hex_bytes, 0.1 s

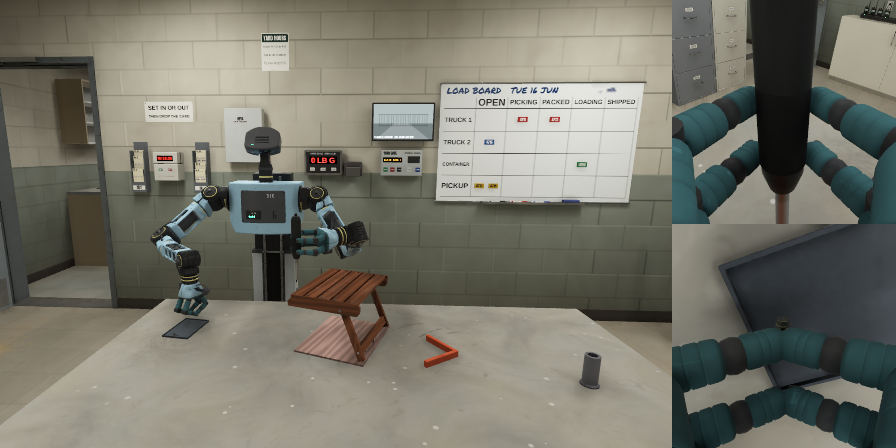R -529 603 1390, 0 100 0, -48 0 -88, 0, tips 19 -5 108, 19 4 108, -19 6 109, -19 -5 108. L -117 276 1177, -85 5 -53, -53 -10 84, 21, tips 19 19 130, 19 -19 130, -19 -19 130, -19 19 130. Base. Camera 625, 0 18 98, 100 0 0

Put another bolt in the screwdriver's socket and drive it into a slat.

7F97DD7CD7FF80089AFFF8008008008008008008008008008008008007DA8E98898137BF752F14800800800800800800800800800800800800800800800
